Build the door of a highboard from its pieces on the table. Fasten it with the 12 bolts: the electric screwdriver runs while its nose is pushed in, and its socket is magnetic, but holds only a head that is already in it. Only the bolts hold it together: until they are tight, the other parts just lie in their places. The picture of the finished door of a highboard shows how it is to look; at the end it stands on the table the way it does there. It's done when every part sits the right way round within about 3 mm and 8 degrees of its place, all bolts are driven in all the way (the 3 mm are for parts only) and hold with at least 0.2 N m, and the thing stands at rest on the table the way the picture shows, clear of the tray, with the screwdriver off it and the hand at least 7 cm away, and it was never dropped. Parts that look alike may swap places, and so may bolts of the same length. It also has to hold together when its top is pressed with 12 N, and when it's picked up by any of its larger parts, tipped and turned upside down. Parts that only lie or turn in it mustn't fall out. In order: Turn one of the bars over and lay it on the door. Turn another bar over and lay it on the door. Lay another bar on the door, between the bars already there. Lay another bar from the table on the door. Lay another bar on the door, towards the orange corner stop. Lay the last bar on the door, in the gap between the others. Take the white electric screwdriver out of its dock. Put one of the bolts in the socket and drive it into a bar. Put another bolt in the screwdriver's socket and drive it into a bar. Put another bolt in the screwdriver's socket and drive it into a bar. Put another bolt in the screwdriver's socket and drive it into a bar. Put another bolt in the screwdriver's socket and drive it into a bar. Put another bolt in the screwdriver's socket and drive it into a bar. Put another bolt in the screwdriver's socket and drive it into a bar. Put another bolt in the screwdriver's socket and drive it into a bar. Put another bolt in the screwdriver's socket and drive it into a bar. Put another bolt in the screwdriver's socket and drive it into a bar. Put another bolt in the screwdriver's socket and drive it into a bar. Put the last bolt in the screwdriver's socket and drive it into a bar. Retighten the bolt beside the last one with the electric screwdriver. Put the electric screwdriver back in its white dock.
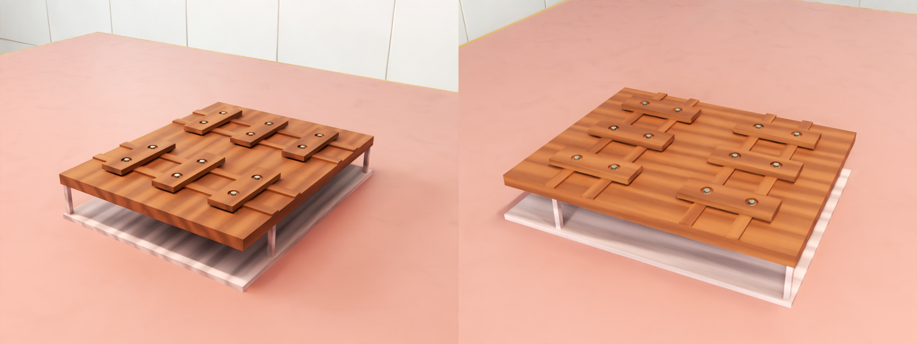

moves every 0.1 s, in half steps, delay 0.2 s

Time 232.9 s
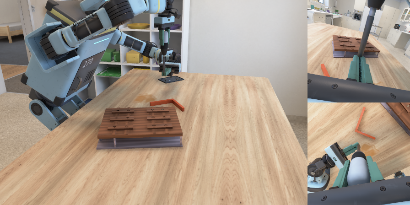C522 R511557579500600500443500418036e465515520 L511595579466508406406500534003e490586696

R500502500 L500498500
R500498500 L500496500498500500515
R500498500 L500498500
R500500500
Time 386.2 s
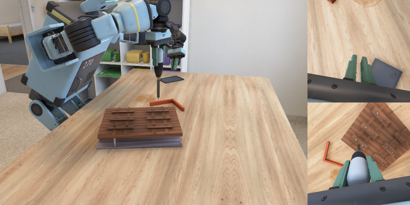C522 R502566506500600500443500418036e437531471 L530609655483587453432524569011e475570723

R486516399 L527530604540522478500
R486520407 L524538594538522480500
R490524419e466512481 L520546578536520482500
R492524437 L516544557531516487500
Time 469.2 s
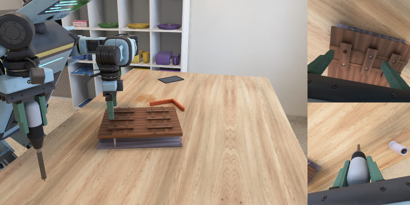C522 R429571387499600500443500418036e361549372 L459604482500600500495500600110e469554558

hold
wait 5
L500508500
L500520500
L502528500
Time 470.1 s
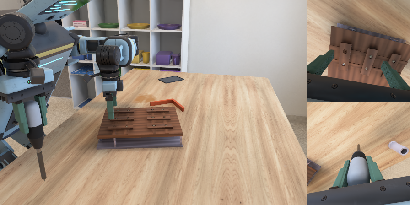C522 R429571387500600500443500418036e361549372 L459604482500600500495500600110e469554558

L504532500
L502528500
L500520500
L500514500
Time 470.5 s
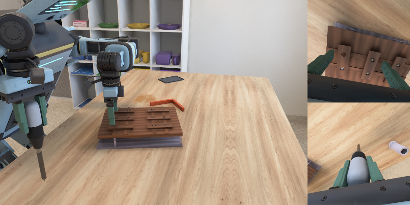C522 R429571387499600500443500418036e361549372 L459611482500600500495500600110e469558558

L500514500
hold
hold
L500500500
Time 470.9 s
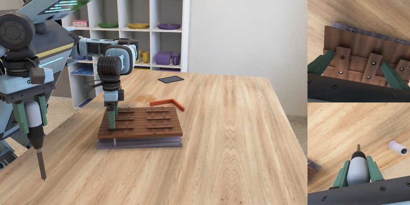C522 R429571387499600500443500418036e361549372 L459614482500600501495500600110e469559558

hold
hold
hold
hold
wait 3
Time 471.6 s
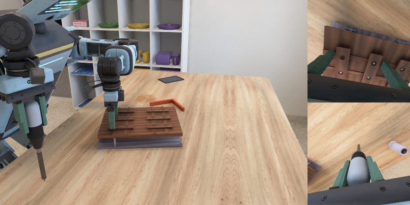C522 R429571387499600500443500418036e361549372 L459614481500600500495500600110e469559558

hold
hold
hold
hold
hold
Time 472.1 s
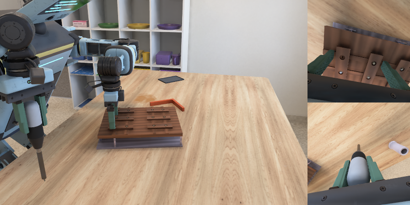C522 R429571387499600500443500418036e361549372 L459614481500600500495500600110e469559558

hold
hold
hold
hold
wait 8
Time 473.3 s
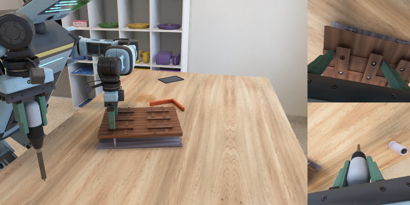C522 R429571387499600500443500418036e361549372 L459614481500600500495500600110e469559558

hold
L500504502
L500506502
L500506502
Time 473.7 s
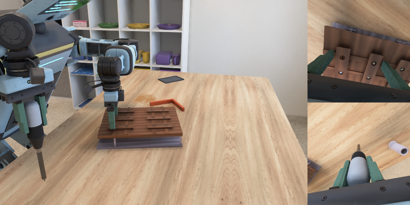C522 R429571386499600500443500418036e361549372 L459614482500600500495500600110e469560558

L500504500
L500504500
L500506500
L500506500
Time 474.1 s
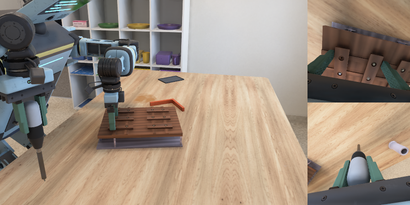C522 R429571387499600500443500418036e361549372 L459615482500600500495500600110e469560558

L500504500
L500502500
hold
hold
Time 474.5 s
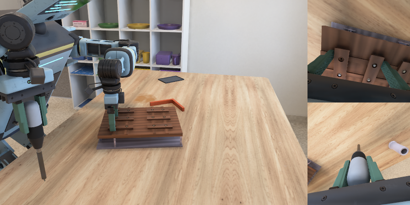C522 R429571387499600500443500418036e361549372 L459616482500600500495500600110e469561558

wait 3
L500500500500500500493
L500500502
hold
L498502502
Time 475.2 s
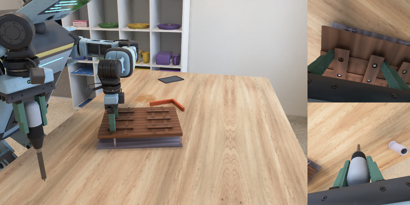C522 R429571387499600500443500418036e361549372 L459616482500600500495500600107e469561558

hold
L498502502500500500507
hold
hold
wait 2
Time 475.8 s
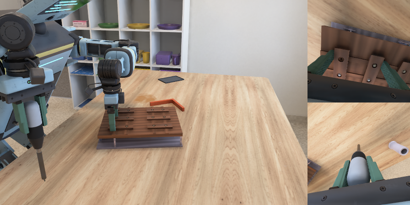C522 R429571386499600500443500418036e361549372 L459616482501600500495500600107e469561558

hold
hold
hold
hold
hold
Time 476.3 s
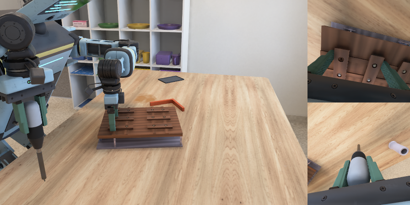C522 R429571386499600500443500418036e361549372 L459616482501600500495500600107e469561558

hold
hold
hold
hold
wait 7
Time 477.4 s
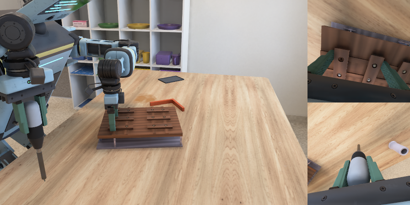C522 R429571386499600500443500418036e361549372 L459616482501600500495500600107e469561558

hold
hold
hold
hold
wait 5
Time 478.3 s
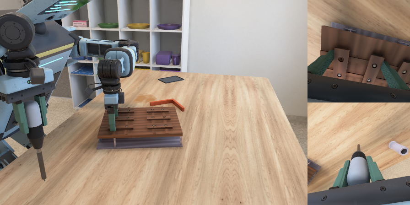C522 R429571386499600500443500418036e361549372 L459616482501600500495500600107e469561558

hold
hold
hold
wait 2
L500500502500500502490
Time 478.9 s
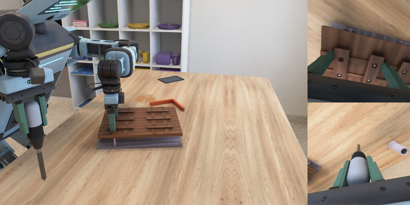C522 R429571386499600500443500418036e361549372 L459616482501600500495500600107e469561558

hold
hold
L500500500500500500497
hold
hold
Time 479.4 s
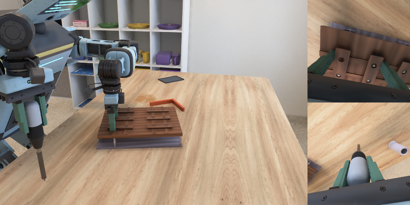C522 R429571387499600500443500418036e361549372 L459616482500600500496500600104e469561559

L500500500500500500506
hold
hold
hold
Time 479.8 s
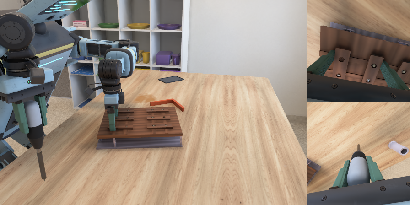C522 R429571387500600500443500418036e361549372 L459616482500600500496500600104e469561559

hold
hold
hold
hold
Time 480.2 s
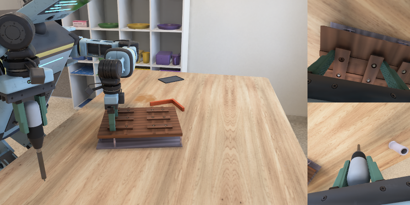C522 R429571387499600500443500418036e361549372 L459616482500600500496500600104e469561559

hold
hold
hold
hold
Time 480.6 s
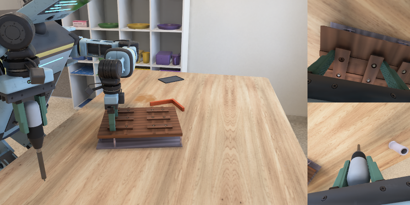C522 R429571387499600500443500418036e361549372 L459616482500600500496500600104e469561559

hold
hold
hold
hold
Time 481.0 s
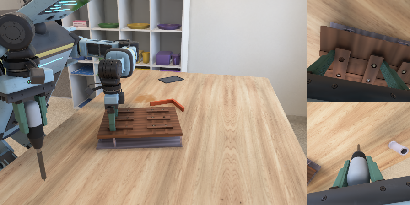C522 R429571387499600500443500418036e361549372 L459616482500600500496500600104e469561559

hold
hold
hold
hold
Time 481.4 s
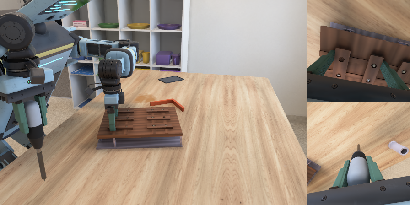C522 R429571387499600500443500418036e361549372 L459616482500600500496500600104e469561559

hold
hold
hold
hold
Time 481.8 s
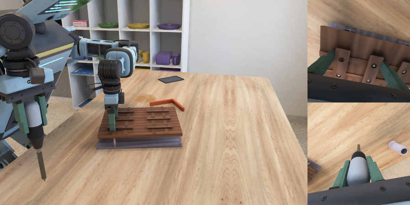C522 R429571387499600500443500418036e361549372 L459616482500600500496500600104e469561559

hold
hold
hold
hold
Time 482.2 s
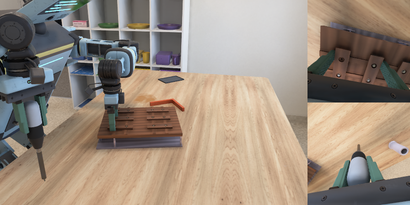C522 R429571387499600500443500418036e361549372 L459616482500600500496500600104e469561559

hold
hold
hold
hold
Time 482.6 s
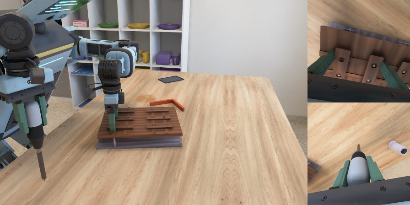C522 R429571387499600500443500418036e361549372 L459616482500600500496500600104e469561559

hold
hold
hold
hold
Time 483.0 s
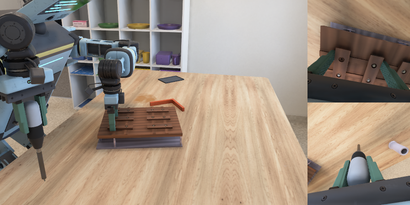C522 R429571387499600500443500418036e361549372 L459616482500600500496500600104e469561559

hold
hold
hold
hold
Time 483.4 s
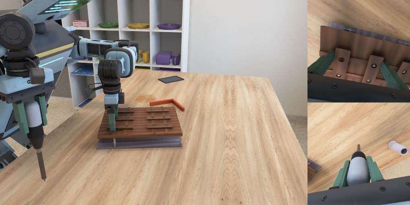C522 R429571387499600500443500418036e361549372 L459616482500600500496500600104e469561559

hold
hold
hold
hold
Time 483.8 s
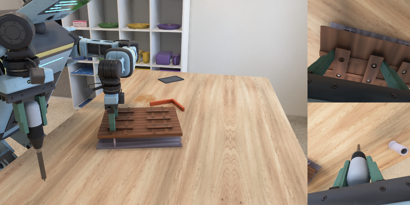C522 R429571387499600500443500418036e361549372 L459616482500600500496500600104e469561559

hold
hold
hold
hold
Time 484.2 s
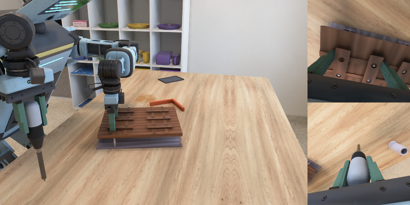C522 R429571387499600500443500418036e361549372 L459616482500600500496500600104e469561559

hold
hold
hold
hold
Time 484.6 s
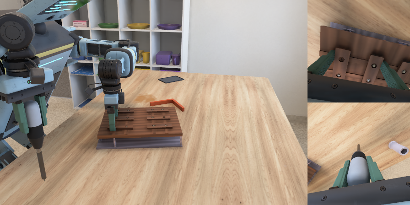C522 R429571387499600500443500418036e361549372 L459616482500600500496500600104e469561559

hold
hold
hold
L500500500500500500514
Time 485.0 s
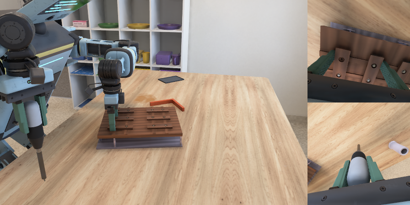C522 R429571387499600500443500418036e361549372 L459616482500600500496500600104e469561559

L500500500500500500506
hold
hold
hold
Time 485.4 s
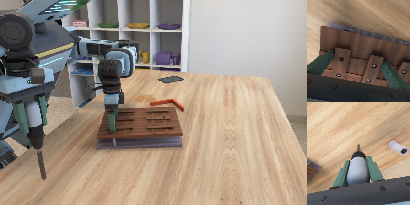C522 R429571386499600500443500418036e361549372 L459616482500600500496500600110e469561559

hold
hold
hold
hold
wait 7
